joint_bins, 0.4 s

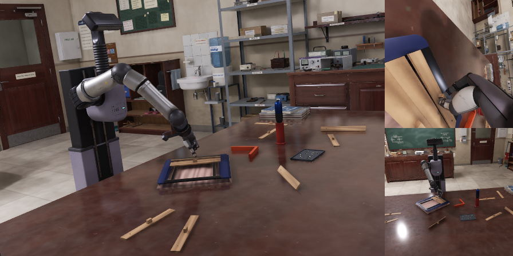R joints 114 -2 18 77 28 -36 -145, 539 27 44, 40 4 -91, -51 84 -19, 0, tips 13 30 104, 14 45 105, 6 38 53, -8 36 47. Torso joints 730. Base. Camera 1625 -1333 526, -61 77 -20, 79 60 -11

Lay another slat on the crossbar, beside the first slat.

110 144 137 108 130 99 122 0 128 128 128 128 128 128 128 128 128 128 128 128 128 128 128 128
